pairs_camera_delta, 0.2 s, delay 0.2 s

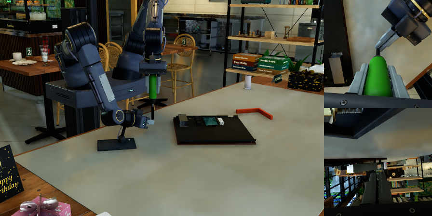R -49 60 1468, 62 12 78, -75 -20 63, 2. L -39 -75 1436, -2 95 30, -99 -4 9, 31. Base. Camera 546, 1 -95 -30

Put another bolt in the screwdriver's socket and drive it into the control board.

R: position x=+0 y=+0 z=+0 rotation rx=+0.1 ry=-0.1 rz=+0.5 grip=+15 | L: position x=+0 y=+0 z=+0 rotation rx=-0.1 ry=+0.2 rz=-0.2 grip=-31 | base forward=+0 left=+0 turn_left=+0.0
